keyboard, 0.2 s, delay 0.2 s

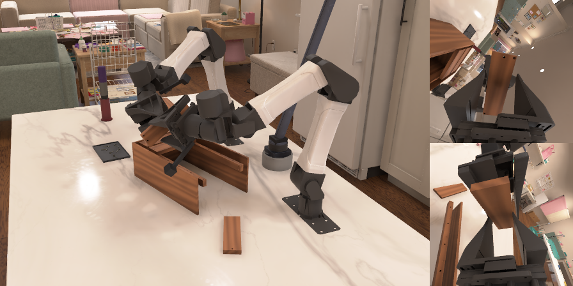R -133 432 1163, 18 24 -95, -41 -87 -29, 42. L -147 450 1122, -72 10 69, -41 -87 -29, 62. Camera 1443, 0 40 92, 100 0 0

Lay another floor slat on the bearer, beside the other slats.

R> a1 r1 x10 L> d9 r1 s14
